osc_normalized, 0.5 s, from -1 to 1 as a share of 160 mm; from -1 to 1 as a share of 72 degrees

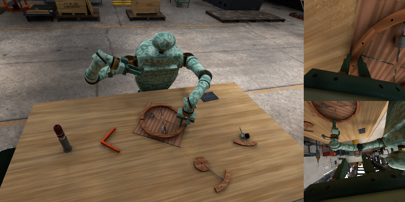R 489 -234 1130, 3 91 -42, -100 0 -8, 44. L 658 43 800, -6 2 -100, -56 -83 2, 23. Base. Camera 1286 -383 1631, -71 22 -66, 24 97 6

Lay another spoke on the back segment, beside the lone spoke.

[0.000, 0.000, 0.000, 0.000, 0.000, 0.000, 0.20, -0.003, 0.001, -0.002, 0.004, 0.002, -0.001, 0.41, 0.000, 0.000, 0.000]
